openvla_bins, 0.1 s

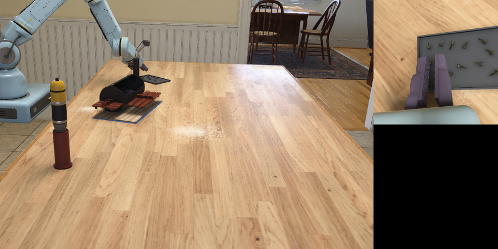R -195 -260 1990, 45 37 82, 80 24 -55, 9. Base. Camera 488, 3 -94 -34

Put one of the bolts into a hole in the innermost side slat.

127 129 129 129 146 131 34 128 128 128
